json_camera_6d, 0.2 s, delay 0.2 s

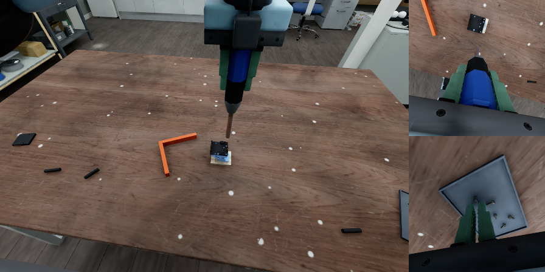R 548 225 425, 16 56 81, -65 -56 51, 6. L 56 -98 332, 0 67 75, 100 5 -4, 33. Base. Head 8 48. Camera 1254, 0 -67 -74
{"right": {"position": [0.548, 0.225, 0.425], "rotation": [-0.739, 0.616, -0.273, -0.654, -0.558, 0.511], "gripper": 0.006}, "left": {"position": [0.056, -0.098, 0.332], "rotation": [0.068, -0.744, 0.665, 0.998, 0.052, -0.044], "gripper": 0.033}, "base": [0.000, 0.000, 0.000], "head": [0.138, 0.839]}

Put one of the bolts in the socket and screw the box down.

{"right": {"position": [0.547, 0.230, 0.432], "rotation": [-0.713, 0.682, -0.164, -0.654, -0.561, 0.508], "gripper": 0.008}, "left": {"position": [0.056, -0.098, 0.331], "rotation": [0.068, -0.744, 0.665, 0.998, 0.052, -0.044], "gripper": 0.000}, "base": [0.000, 0.000, 0.000], "head": [0.138, 0.839]}
